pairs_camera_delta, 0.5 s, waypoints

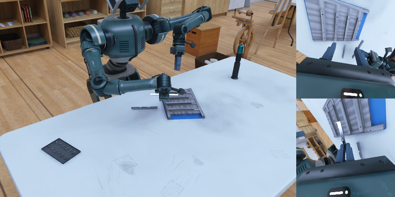R 86 -22 1432, 7 24 97, -4 97 -23, 6. L 161 -167 1517, -6 99 13, 5 13 -99, 58. Base. Camera 1575, 3 -86 -50

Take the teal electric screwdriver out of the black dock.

R: position x=+1 y=+68 z=-42 rotation rx=-32.7 ry=-6.1 rz=-3.0 grip=-6 | L: position x=+158 y=-87 z=+78 rotation rx=+9.1 ry=-11.7 rz=-3.3 | base forward=+0 left=+0 turn_left=+0.0
